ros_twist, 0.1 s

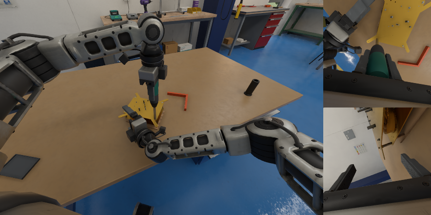R 408 236 99, 60 78 -18, -17 -9 -98, 107. L 456 132 218, 0 0 -100, 100 -4 0, 34. Base. Head 14 45. Camera 118 19 502, 69 17 -71, 24 -97 0

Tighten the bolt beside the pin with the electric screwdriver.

right_twist: {linear: {x: 0.000, y: 0.000, z: 0.000}, angular: {x: 0.00, y: 0.00, z: 0.00}}
right_gripper: {position: 0.107}
left_twist: {linear: {x: 0.000, y: 0.000, z: 0.000}, angular: {x: 0.00, y: 0.00, z: 0.00}}
left_gripper: {position: 0.000}
cmd_vel: {linear: {x: 0.000, y: 0.000}, angular: {z: 0.00}}
head: {pan: 0.00, tilt: 0.00}
